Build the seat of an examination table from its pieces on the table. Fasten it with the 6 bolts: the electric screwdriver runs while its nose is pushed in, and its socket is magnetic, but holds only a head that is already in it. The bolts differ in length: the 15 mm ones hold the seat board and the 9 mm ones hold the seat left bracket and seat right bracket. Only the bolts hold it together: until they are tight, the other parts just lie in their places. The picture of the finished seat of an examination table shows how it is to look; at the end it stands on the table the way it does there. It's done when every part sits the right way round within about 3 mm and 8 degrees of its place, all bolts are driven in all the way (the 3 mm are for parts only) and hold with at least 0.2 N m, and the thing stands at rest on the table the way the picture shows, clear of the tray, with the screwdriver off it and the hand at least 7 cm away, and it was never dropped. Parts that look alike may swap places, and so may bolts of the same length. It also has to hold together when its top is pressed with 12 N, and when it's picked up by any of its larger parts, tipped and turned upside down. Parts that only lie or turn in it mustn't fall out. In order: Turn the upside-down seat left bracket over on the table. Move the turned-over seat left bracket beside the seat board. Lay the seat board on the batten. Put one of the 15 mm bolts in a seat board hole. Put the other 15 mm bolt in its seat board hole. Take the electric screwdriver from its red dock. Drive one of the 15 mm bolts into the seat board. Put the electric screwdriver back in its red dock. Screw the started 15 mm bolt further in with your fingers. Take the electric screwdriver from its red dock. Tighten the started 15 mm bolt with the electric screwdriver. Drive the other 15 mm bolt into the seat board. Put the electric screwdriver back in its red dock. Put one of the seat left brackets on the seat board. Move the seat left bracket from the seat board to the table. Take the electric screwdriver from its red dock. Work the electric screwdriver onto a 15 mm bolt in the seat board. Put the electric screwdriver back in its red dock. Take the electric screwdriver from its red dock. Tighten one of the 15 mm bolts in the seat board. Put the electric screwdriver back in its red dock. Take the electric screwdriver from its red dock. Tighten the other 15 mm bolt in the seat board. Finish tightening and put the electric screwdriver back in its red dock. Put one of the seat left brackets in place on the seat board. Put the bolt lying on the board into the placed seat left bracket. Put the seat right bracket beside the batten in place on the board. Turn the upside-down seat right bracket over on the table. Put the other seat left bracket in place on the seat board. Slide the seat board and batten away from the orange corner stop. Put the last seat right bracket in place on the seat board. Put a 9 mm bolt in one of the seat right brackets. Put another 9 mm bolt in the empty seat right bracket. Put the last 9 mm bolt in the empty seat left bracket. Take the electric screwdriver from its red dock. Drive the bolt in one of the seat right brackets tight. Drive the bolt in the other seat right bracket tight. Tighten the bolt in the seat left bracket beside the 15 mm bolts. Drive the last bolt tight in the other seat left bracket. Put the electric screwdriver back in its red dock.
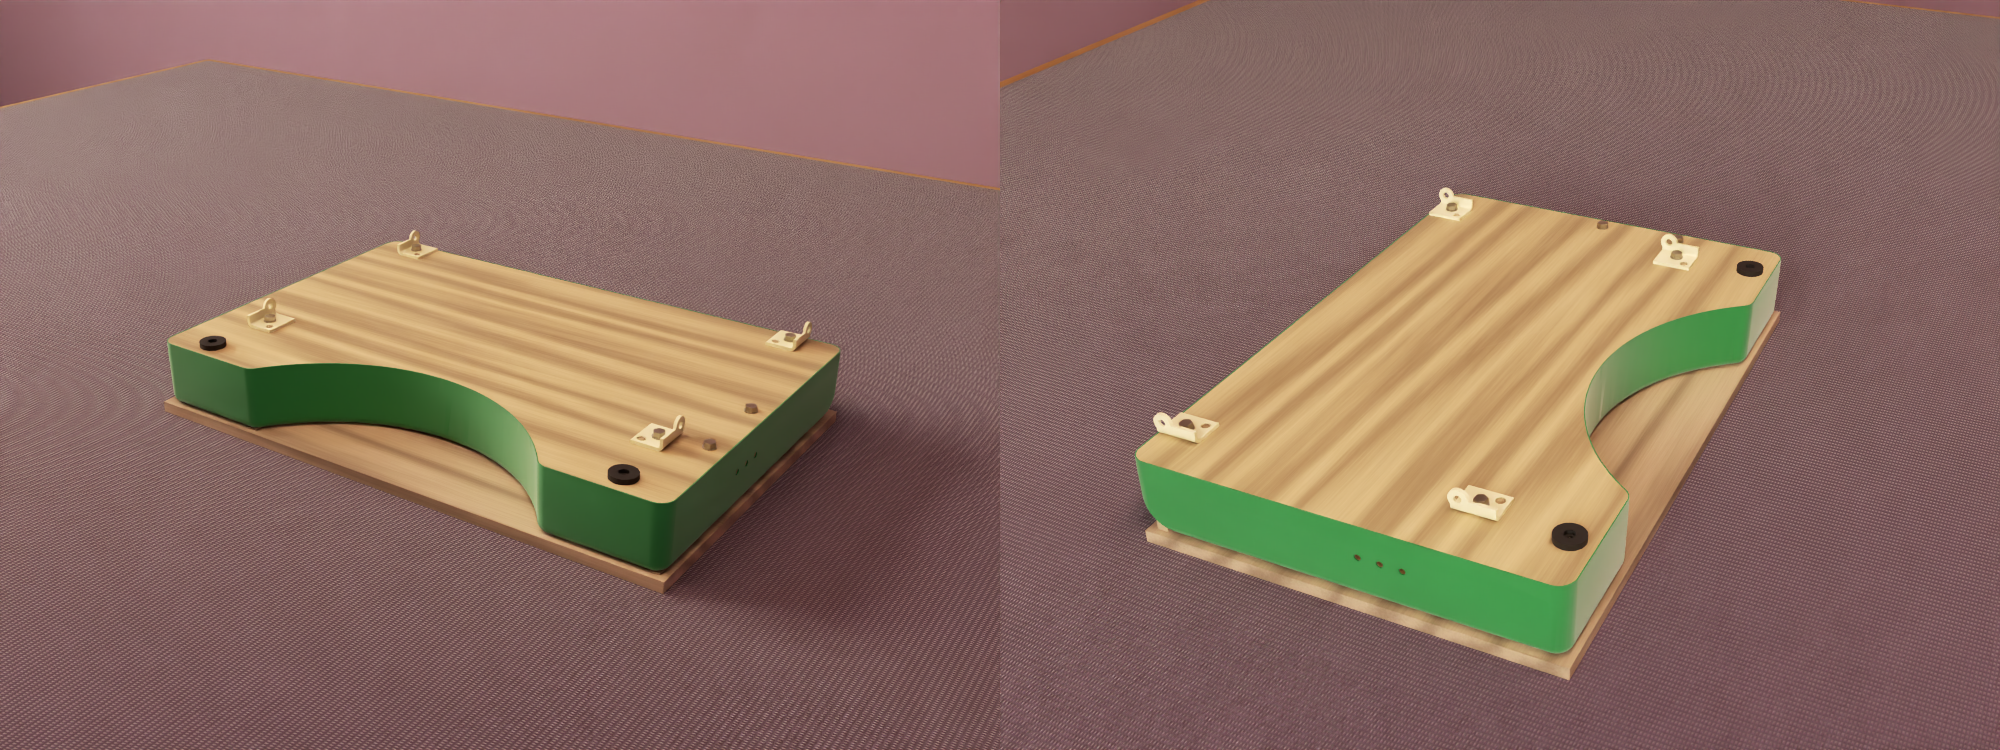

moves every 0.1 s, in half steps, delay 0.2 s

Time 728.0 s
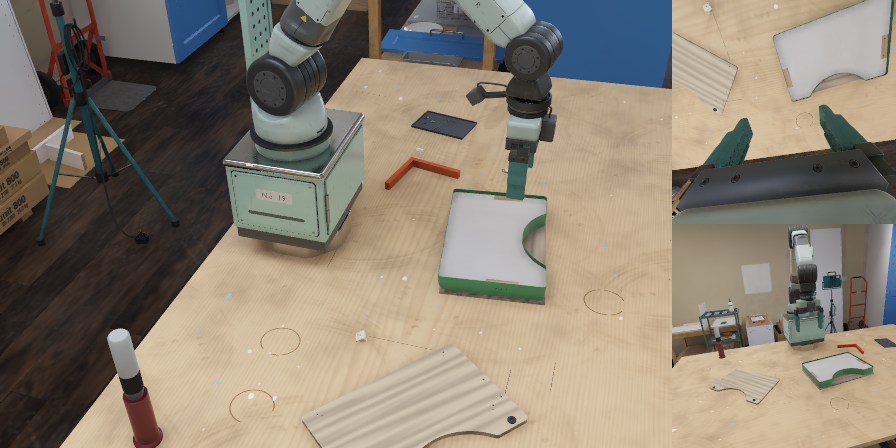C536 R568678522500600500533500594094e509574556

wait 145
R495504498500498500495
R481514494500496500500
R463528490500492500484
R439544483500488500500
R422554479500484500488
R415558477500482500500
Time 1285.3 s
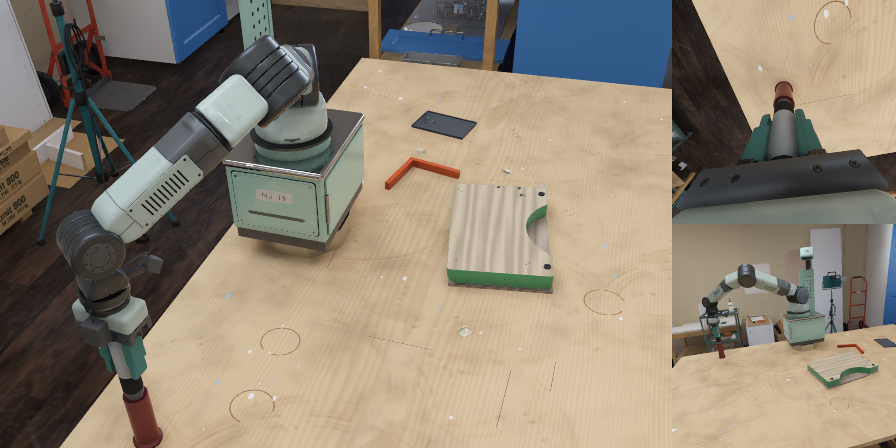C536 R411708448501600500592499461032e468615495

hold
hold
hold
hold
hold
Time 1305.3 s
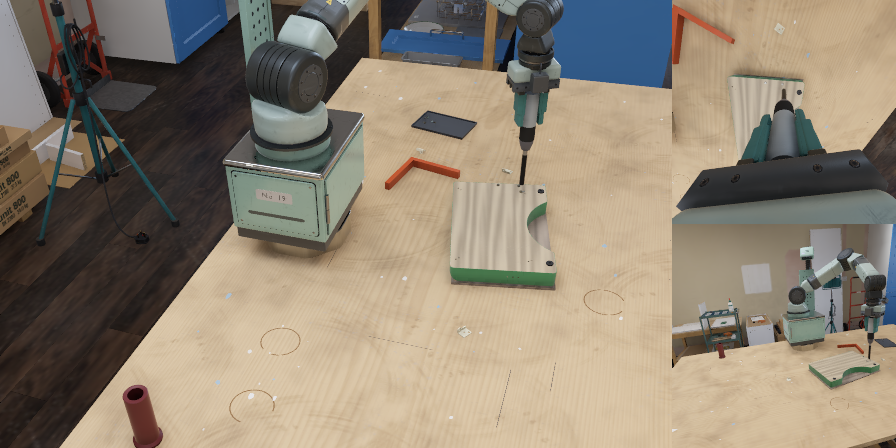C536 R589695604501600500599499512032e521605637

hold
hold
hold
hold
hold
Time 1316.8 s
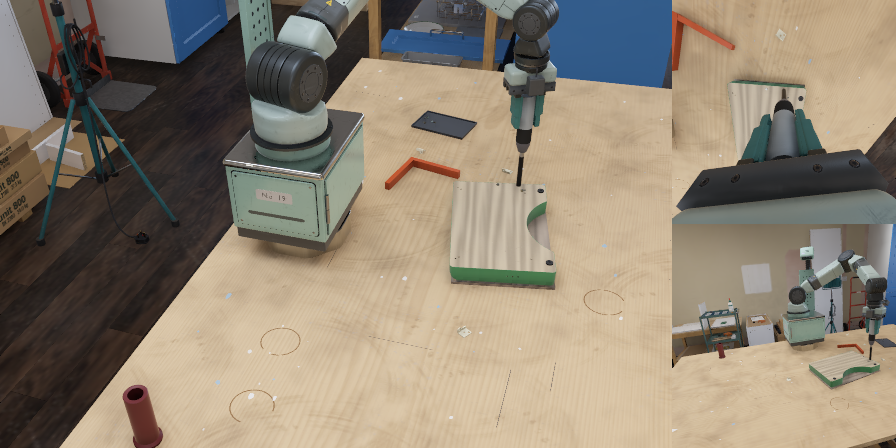C536 R589699608501600500599499512032e521607639

hold
hold
hold
hold
hold
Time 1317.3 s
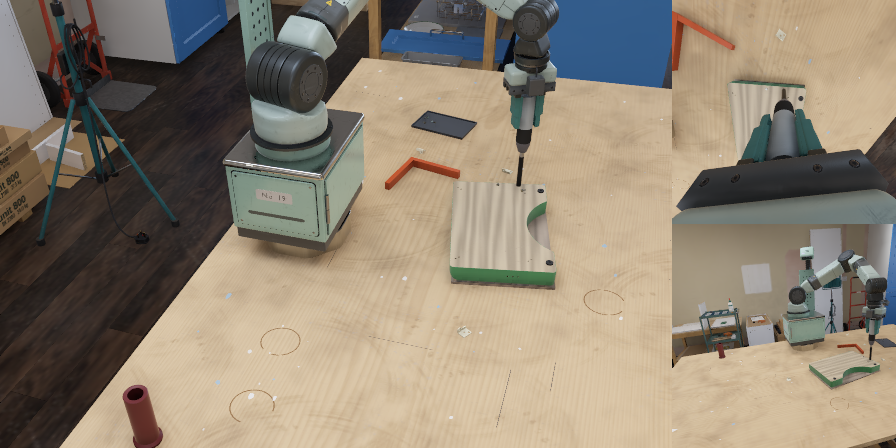C536 R589699608501600500599499512032e521607639

hold
hold
hold
hold
hold
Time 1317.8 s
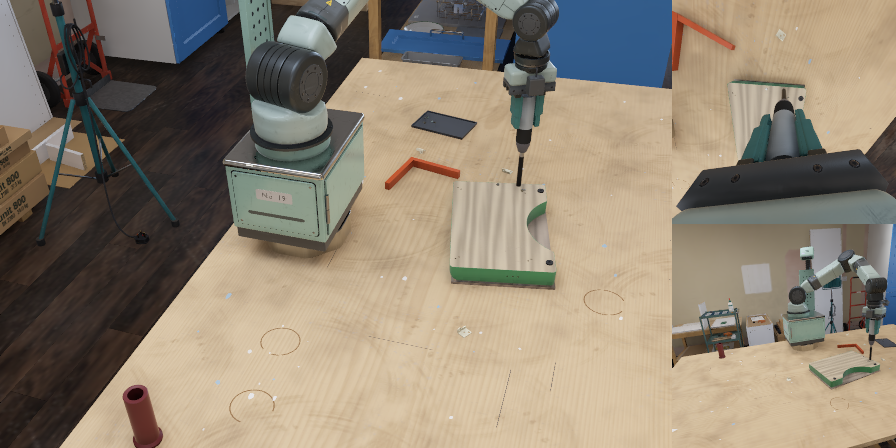C536 R589699608501600500599499512032e521607639

hold
hold
hold
hold
hold
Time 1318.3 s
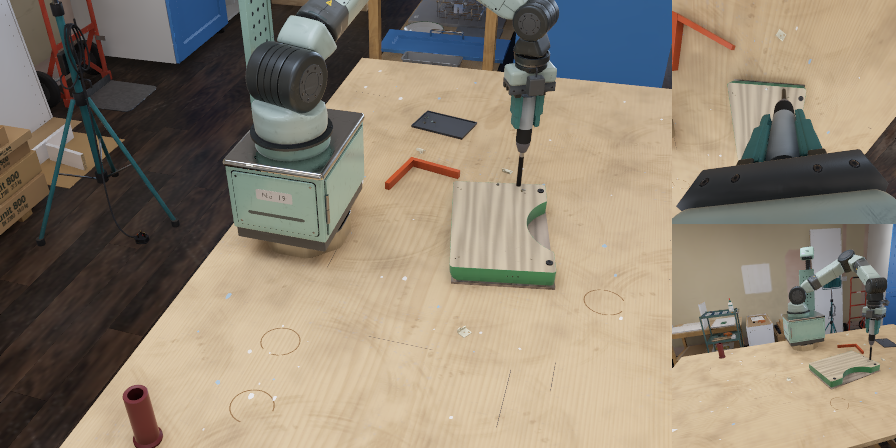C536 R589699608501600500599499512032e521607639

hold
R500502500
R498504501
hold
hold
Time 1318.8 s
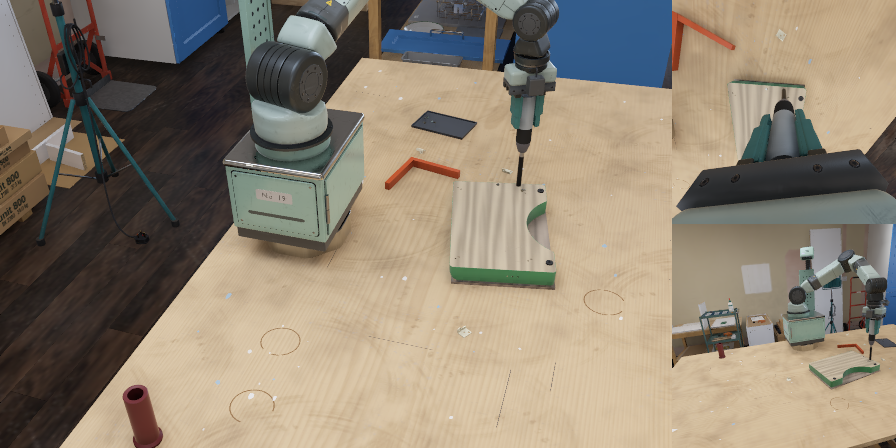C536 R589699608501600500599499512032e521607639

R500502500
hold
hold
hold
hold
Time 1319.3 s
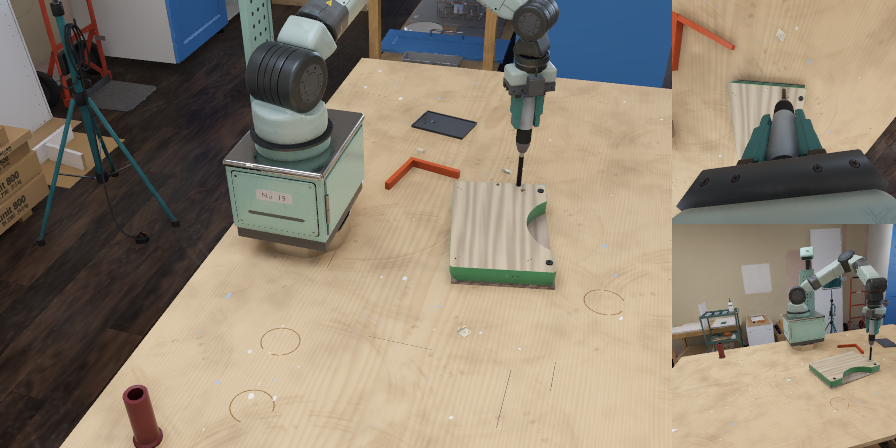C536 R589699608501600500599499512032e521607639

hold
hold
hold
hold
hold
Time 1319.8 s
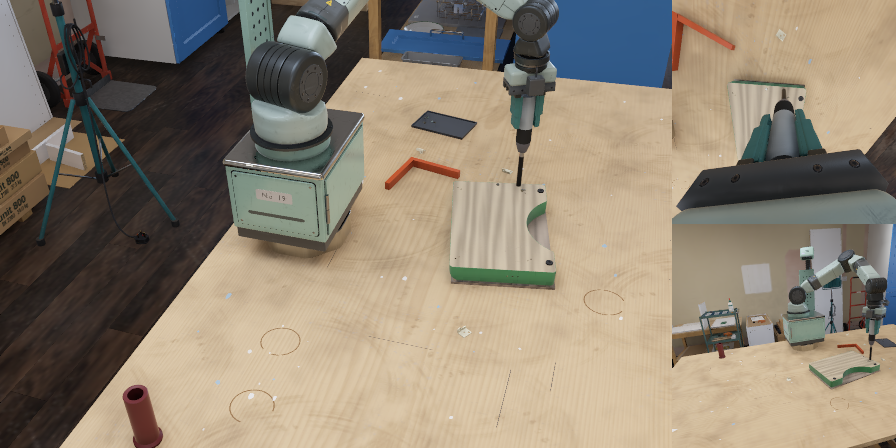C536 R589699608501600500599499512032e521607639

hold
hold
hold
hold
hold
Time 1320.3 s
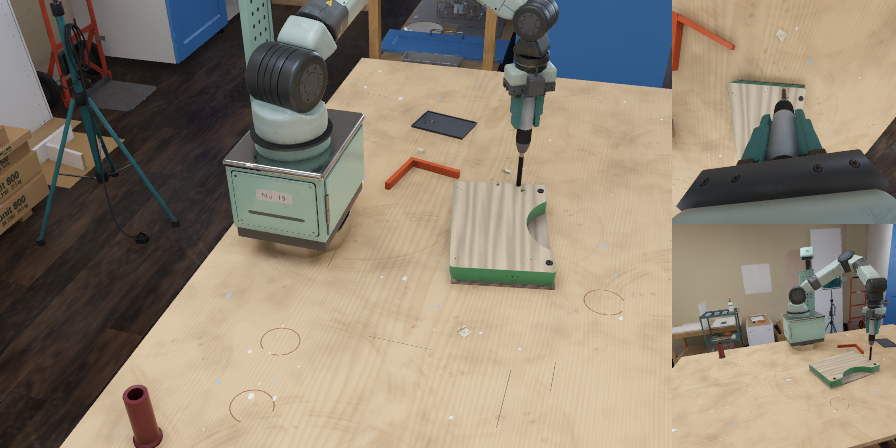C536 R589699608501600500599499512032e521607640

hold
hold
hold
hold
hold
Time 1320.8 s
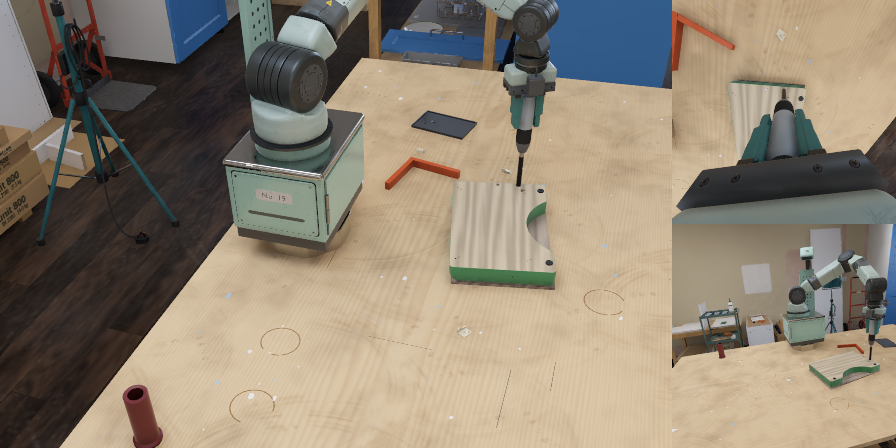C536 R589699608501600500599499512032e521607640

hold
hold
hold
hold
hold
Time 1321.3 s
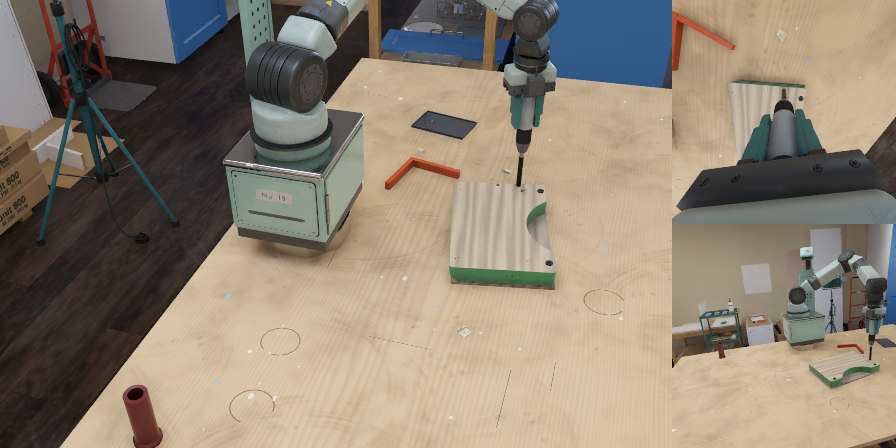C536 R589699608501600500599499512032e521608640

hold
hold
hold
hold
hold
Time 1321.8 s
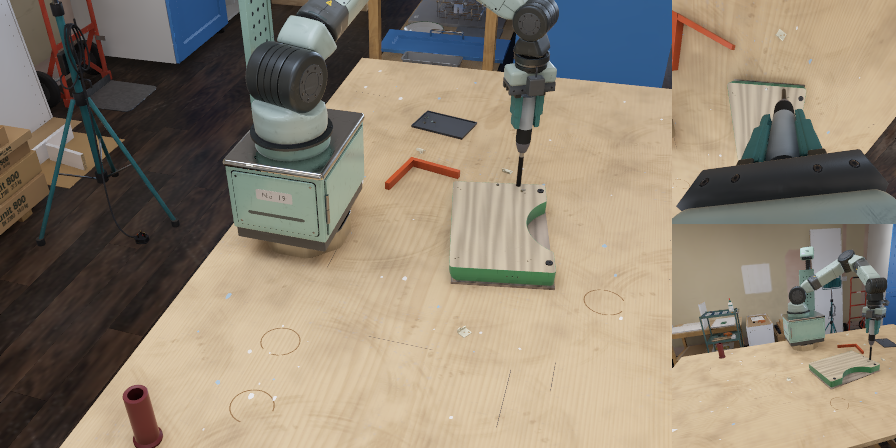C536 R589699608501600500599499512032e521608639

hold
hold
hold
hold
hold
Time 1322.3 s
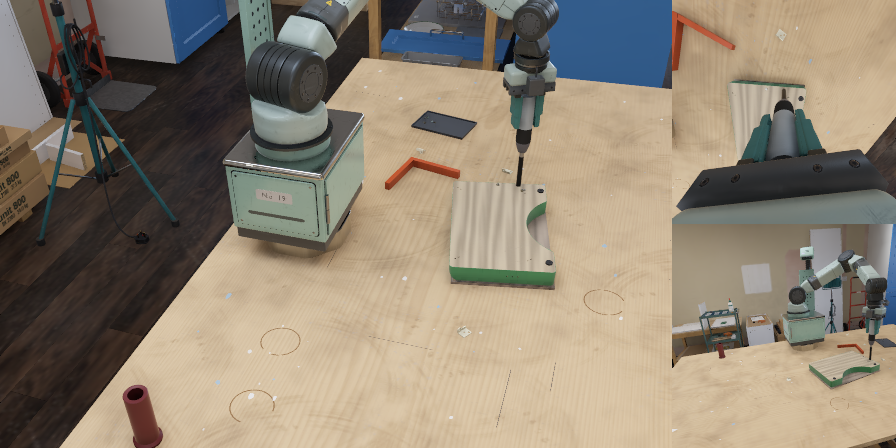C536 R589699608501600500599499512032e521607640

hold
hold
hold
hold
hold
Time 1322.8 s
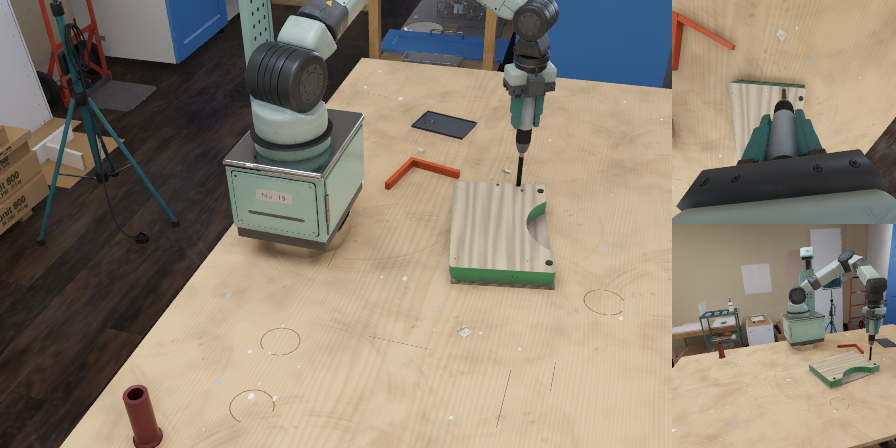C536 R589699608501600500599499512032e521608640

hold
hold
hold
hold
hold
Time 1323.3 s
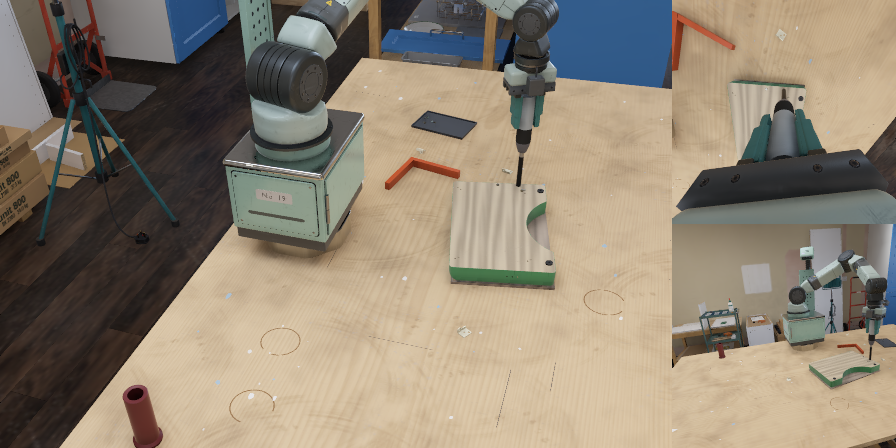C536 R589699608501600500599499512032e521608640

hold
hold
hold
hold
hold
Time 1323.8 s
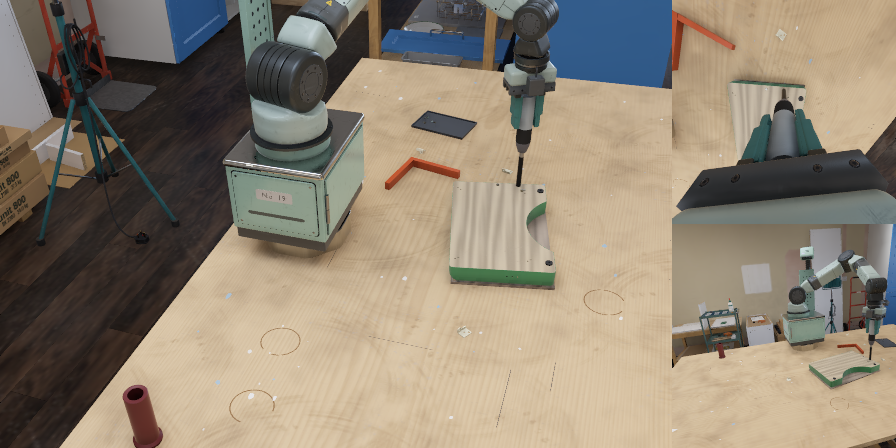C536 R589699608501600500599499512032e521608640

hold
hold
hold
hold
hold
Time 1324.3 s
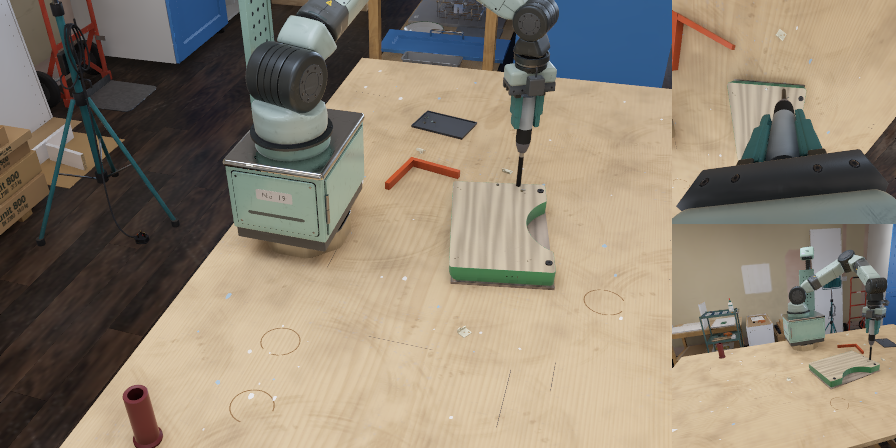C536 R589699608501600500599499512032e521608640

hold
hold
hold
hold
hold
